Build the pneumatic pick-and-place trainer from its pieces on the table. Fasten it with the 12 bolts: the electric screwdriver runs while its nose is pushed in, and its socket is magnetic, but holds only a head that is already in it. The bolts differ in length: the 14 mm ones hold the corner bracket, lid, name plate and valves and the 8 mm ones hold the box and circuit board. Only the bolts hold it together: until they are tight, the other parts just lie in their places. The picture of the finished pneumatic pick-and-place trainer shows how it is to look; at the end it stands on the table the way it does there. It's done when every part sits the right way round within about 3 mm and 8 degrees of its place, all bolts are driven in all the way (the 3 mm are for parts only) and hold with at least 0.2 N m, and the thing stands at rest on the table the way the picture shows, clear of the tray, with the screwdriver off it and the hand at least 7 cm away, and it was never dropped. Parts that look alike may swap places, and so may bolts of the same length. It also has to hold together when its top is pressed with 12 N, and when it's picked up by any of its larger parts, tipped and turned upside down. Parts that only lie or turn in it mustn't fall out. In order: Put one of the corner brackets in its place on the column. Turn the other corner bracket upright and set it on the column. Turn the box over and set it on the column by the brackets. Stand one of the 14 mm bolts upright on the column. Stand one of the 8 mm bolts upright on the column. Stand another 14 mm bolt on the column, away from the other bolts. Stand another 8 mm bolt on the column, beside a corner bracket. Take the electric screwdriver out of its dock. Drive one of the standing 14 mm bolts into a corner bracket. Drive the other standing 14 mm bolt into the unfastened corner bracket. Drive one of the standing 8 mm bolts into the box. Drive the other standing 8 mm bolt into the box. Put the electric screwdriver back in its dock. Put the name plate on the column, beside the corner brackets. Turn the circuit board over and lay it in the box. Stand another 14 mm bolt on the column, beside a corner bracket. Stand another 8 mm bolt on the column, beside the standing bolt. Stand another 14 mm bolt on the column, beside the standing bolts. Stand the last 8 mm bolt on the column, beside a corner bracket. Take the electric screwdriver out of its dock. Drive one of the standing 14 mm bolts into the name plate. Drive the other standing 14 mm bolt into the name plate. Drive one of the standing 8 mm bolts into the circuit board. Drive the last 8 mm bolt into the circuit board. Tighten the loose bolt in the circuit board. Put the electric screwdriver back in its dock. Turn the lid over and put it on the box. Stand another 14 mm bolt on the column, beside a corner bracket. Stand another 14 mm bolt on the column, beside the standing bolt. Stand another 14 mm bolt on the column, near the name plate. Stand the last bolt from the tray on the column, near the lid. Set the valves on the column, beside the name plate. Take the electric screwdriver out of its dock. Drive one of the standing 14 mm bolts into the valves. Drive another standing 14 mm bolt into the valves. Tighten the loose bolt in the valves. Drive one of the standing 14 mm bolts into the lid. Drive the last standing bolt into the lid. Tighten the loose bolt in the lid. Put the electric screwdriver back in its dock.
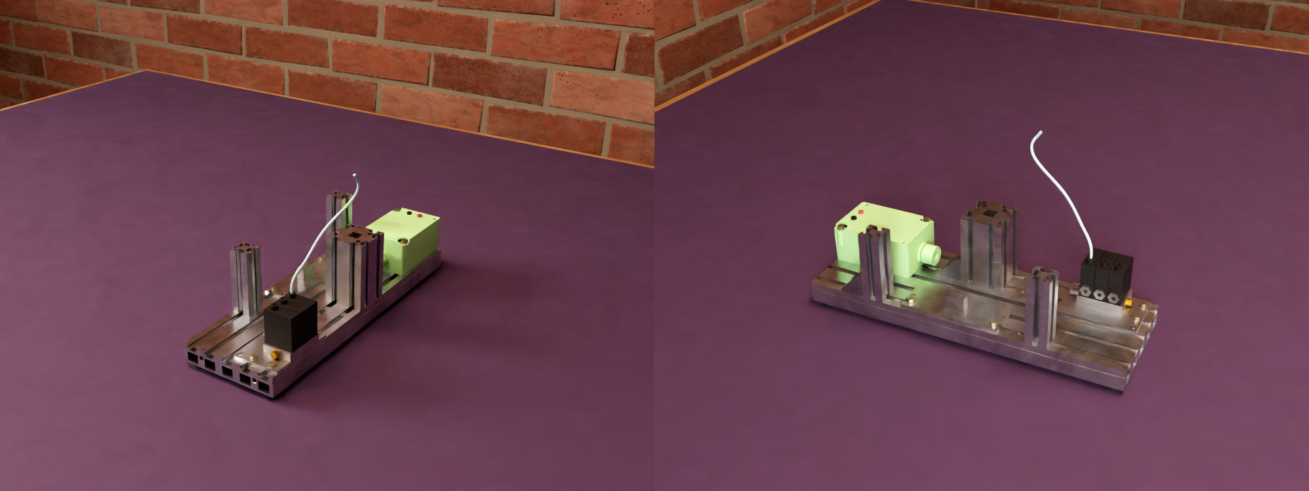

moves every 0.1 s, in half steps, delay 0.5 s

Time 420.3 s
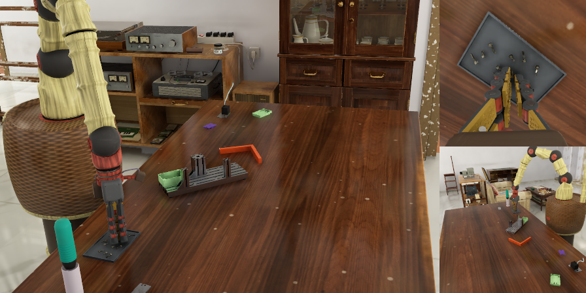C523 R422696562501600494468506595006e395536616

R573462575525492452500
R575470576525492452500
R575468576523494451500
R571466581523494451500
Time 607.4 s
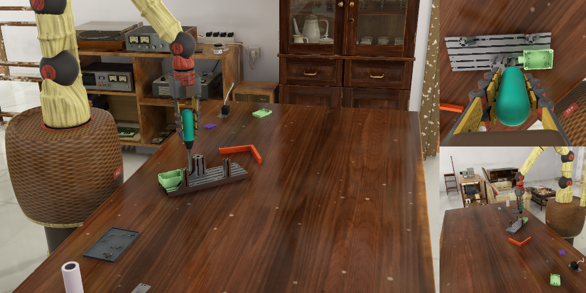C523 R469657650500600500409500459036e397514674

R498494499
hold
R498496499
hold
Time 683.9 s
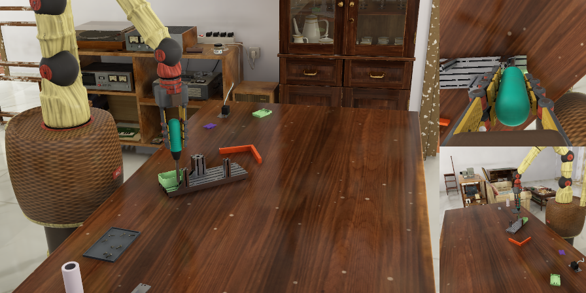C523 R460657630500600500409500459036e393514667

hold
hold
hold
hold
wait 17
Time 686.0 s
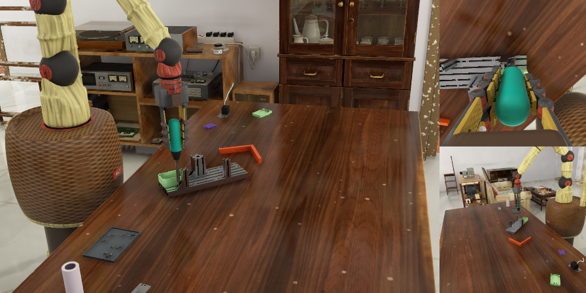C523 R460657630500600500409500459036e393514667

hold
hold
hold
hold
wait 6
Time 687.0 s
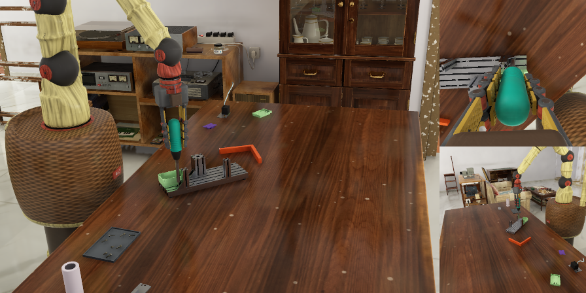C523 R460657630500600500409500459036e393514667

hold
hold
hold
hold
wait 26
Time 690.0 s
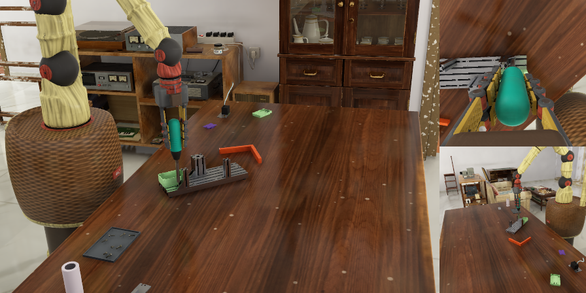C523 R460657630500600500409500459036e393514667

hold
hold
hold
hold
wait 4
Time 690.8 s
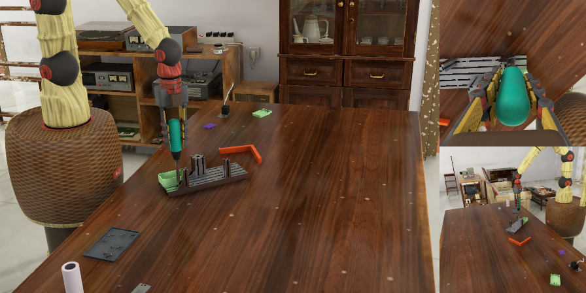C523 R460657630500600500409500459036e393514667

hold
hold
hold
hold
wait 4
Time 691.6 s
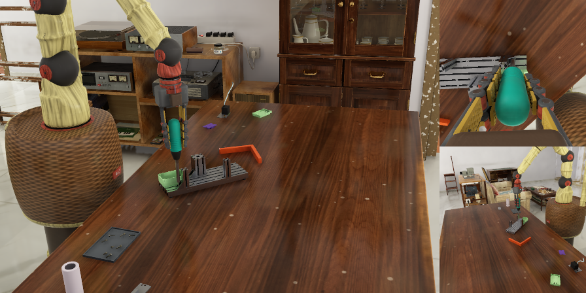C523 R460657630500600500409500459036e393514667

hold
hold
hold
hold
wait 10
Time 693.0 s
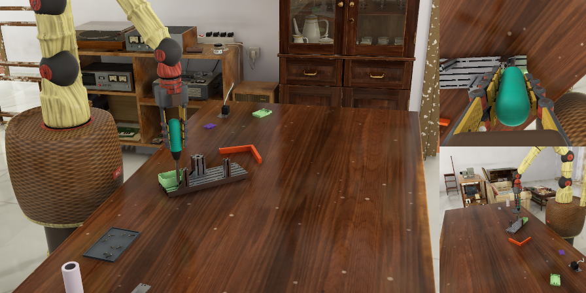C523 R460657630500600500409500459036e393514667

hold
hold
hold
hold
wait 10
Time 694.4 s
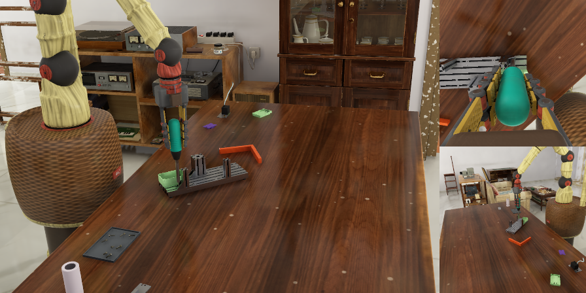C523 R460657630500600500409500459036e393514667

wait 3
R499496502
R499498502
R499500502
R499500502
R499500502
R498500503
R498500503
R497502501
R497502501
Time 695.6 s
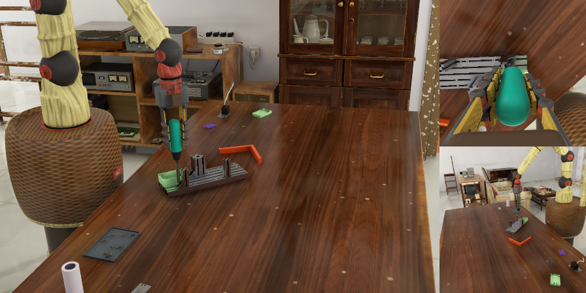C523 R460657630500600500409500459036e394515667

R498502499
hold
R498498499
R497498501
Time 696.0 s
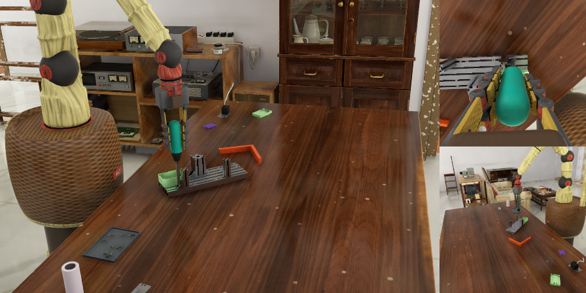C523 R460659631500600500409500459036e394515666

R497498501
R497498501
R500500500
hold
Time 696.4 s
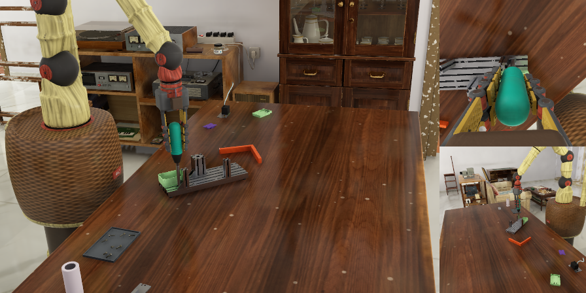C523 R460660631500600500409500459036e395516666

R497494501
hold
hold
hold
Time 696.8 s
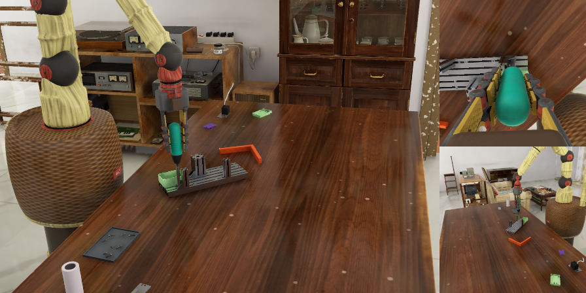C523 R460660631500600500409500459036e395516666

hold
hold
hold
hold
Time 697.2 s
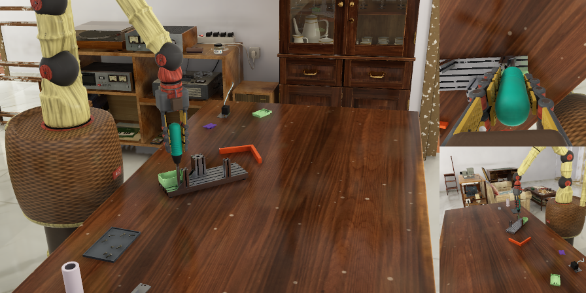C523 R460660631500600500409500459036e395516666

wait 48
R500496500
hold
R500498500
hold
R499496502
hold
R496496502
